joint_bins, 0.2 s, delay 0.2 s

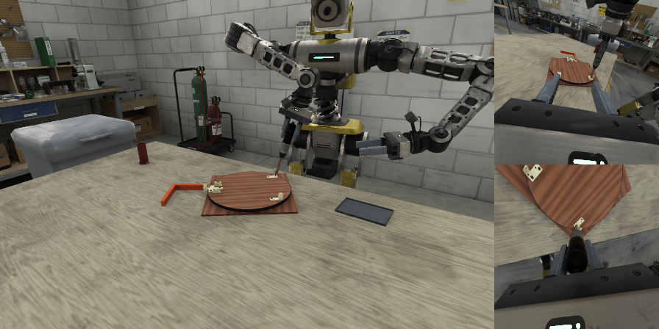R joints 107 6 -117 104 -77 81 -89, 352 -40 185, 0 -31 -95, 0 -95 31, 31. L joints 29 80 -69 107 2 44 -130, 366 205 180, 31 -94 -15, -95 -31 0, 60. Torso joints 441. Base. Camera 1280 328 481, -80 -47 -37, -49 87 -4

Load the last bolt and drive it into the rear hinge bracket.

129 139 129 137 124 121 127 48 128 128 128 128 128 128 128 139 128 128 128 128
